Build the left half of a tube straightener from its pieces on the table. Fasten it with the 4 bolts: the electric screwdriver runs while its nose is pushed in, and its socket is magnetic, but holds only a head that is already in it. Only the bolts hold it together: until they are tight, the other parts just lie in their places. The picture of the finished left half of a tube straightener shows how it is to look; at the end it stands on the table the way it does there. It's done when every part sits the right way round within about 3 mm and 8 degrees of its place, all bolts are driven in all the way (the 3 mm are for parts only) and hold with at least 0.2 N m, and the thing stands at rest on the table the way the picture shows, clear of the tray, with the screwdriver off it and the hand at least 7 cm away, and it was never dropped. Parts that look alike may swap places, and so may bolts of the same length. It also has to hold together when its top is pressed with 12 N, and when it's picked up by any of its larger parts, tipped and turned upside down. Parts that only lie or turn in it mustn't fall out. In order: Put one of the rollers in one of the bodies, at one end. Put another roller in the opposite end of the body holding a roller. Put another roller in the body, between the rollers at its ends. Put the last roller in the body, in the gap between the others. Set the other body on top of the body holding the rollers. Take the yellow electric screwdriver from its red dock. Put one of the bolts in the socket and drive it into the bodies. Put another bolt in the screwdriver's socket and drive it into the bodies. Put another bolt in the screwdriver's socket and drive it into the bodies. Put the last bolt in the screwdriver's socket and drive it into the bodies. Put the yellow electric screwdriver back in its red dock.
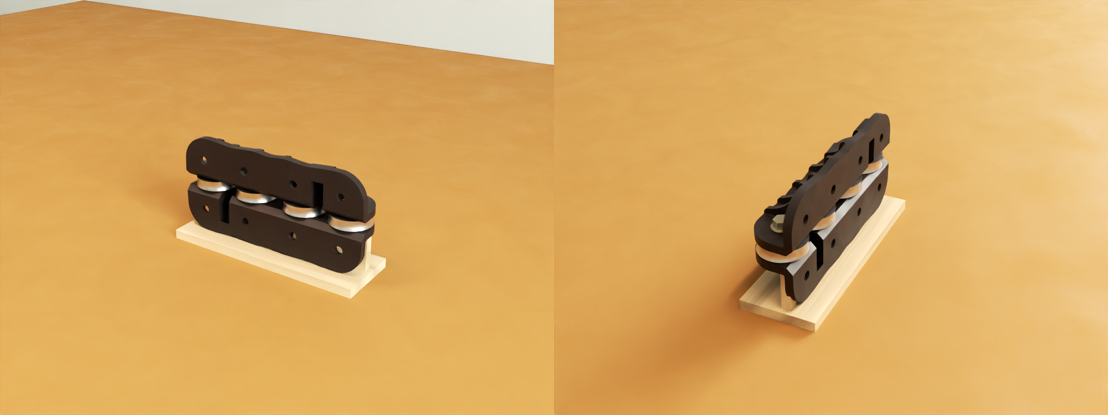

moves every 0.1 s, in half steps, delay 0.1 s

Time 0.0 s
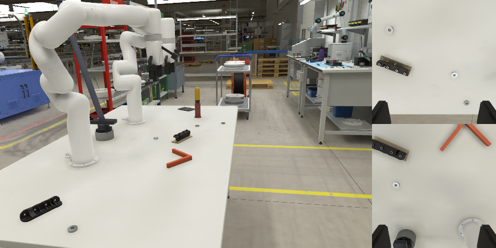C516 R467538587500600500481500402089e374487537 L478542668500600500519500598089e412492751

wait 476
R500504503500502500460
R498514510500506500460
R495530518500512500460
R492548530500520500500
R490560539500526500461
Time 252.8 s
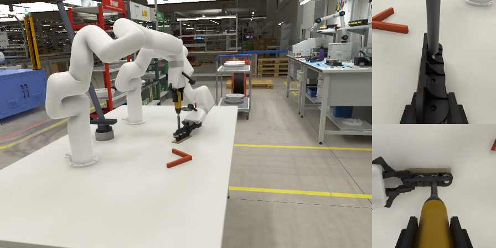C516 R489570621501600500445500417035e420496540 L498617635450539423416500554028e461510687

R501506501
hold
hold
hold
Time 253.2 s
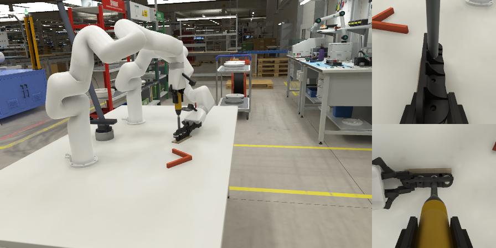C516 R489571621500600500445500417035e420496540 L498617635450539423416500554028e461510687

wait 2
R500502500 L500502500
R500508500 L500504500e500506492
R500510500 L500508500
R499512499 L500510500
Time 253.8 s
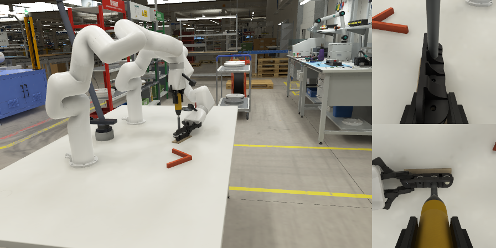C516 R489572621500600500445500417035e421496540 L498617635450539423416500554028e461510686

R499514499 L500512500
R499514499 L500514500
hold
R499512499
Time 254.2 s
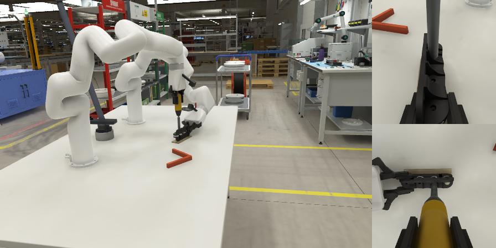C516 R489573621501600499445500417035e421496540 L498617635450539423416500555028e461511686

R499512499
hold
hold
R499512499
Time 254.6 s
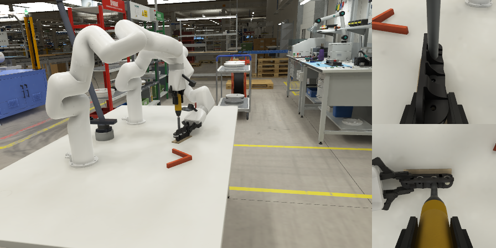C516 R489573621501600499445500417035e421496540 L498617635450538423416500555028e461511686

R500514497
hold
hold
R499514499
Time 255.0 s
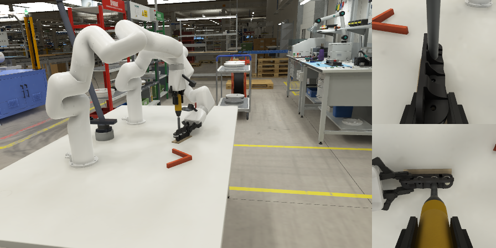C516 R489573621501600499445500417035e421497540 L498617635450538423416500555028e462511686

hold
hold
R499514499
hold
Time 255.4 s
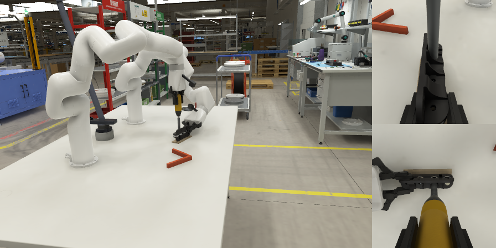C516 R489573621501600499445500417035e421497540 L498617635449538423416500555028e462511686

hold
R499514499
L500514500
hold
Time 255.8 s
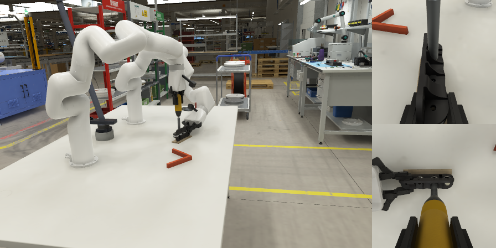C516 R489574621501600499445500417035e421497540 L498617635449538423416500555028e462511686

hold
R499514499
hold
hold
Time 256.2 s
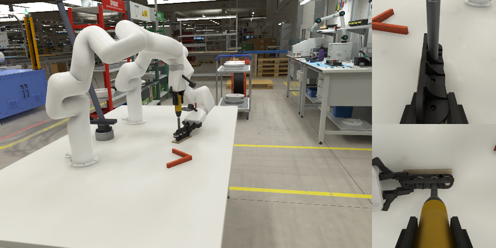C516 R489574621501600499445500417035e421497540 L498617635449538423416500555028e462511686

R497514497
hold
hold
R500512500
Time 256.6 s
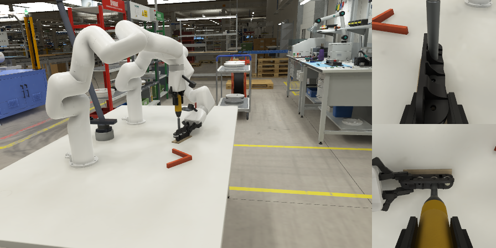C516 R489574621501600500445500417035e421497540 L498617635449538423416500555028e462511686

hold
R499514499
hold
R499512499
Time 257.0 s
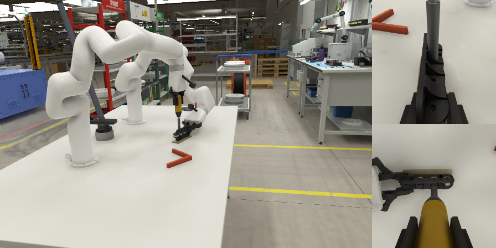C516 R489574621500600499445500417035e421497540 L498617635449538423416500555028e462511686

hold
hold
hold
hold
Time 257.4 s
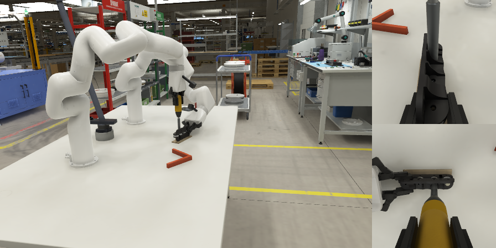C516 R489574621500600499445500416035e421497540 L498617635449538423416500555028e462511686

hold
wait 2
R499508499
R499502499
R499496499
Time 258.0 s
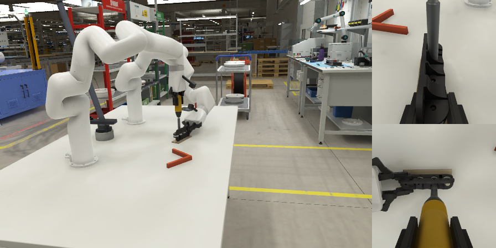C516 R489574621500600499445500417035e421497540 L498617635449538423417500555028e462511686

R499492499
R499490499
R500484500
R501478501
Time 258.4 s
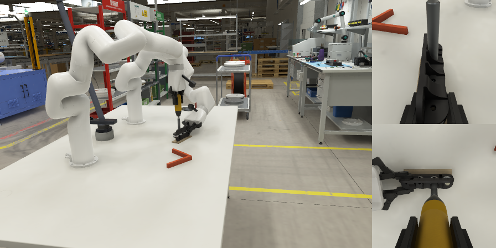C516 R489573620501600500445501417035e420496539 L498617635449538423417500555028e462511686

R500480500
R501486499
hold
hold
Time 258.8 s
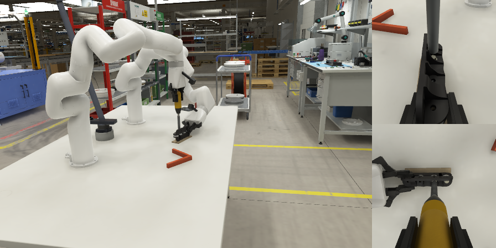C516 R489569621501600500445501417035e420496540 L498617635449538423417500555028e462511686

hold
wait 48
L499514501501498499516
R500490500 L499510501
R500478500 L499504501
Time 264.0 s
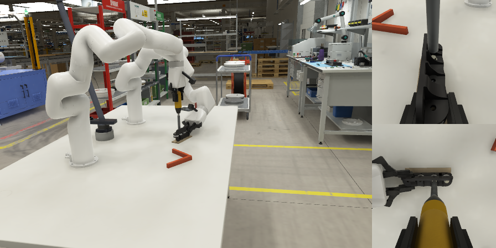C516 R489569621501600500445500417035e420496540 L498617635449538423417501555028e462511686

R501458501 L500490497501500499500
R500442503
R507430510 L503492509
R514430520 L509478516
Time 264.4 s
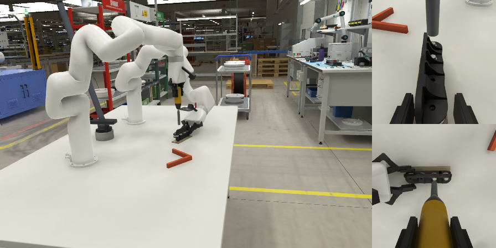C516 R489562621501600500445501417035e418495540 L498617635450539423416500555044e461511686

R518440527 L519462529
R518452530 L524450540
R512470524 L527434543
R511478517 L527418543
